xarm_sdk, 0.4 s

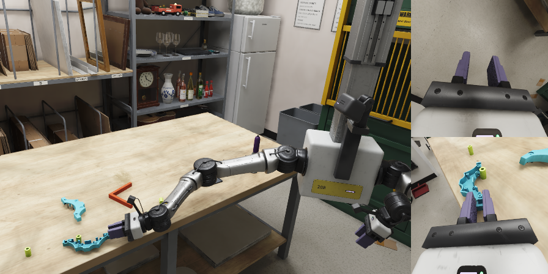R 548 -845 45, 38 -89 -23, -92 -39 0, 15. L 423 24 102, -8 -42 -91, -99 16 1, 36. Base. Camera 1425 -402 834, -91 -14 -39, -18 98 7
right.set_servo_cartesian([548.1, -844.8, 44.9, -179.3, -76.6, -67.5])
right.set_gripper_position(133)
left.set_servo_cartesian([423.5, 23.5, 102.0, 179.3, -25.0, -98.8])
left.set_gripper_position(324)
base.move(0.0, 0.0, 0.0)

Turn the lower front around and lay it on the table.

right.set_servo_cartesian([510.5, -816.0, 43.9, -179.1, -76.7, -75.6])
right.set_gripper_position(0)
left.set_servo_cartesian([423.6, 23.6, 102.1, 179.3, -25.0, -98.7])
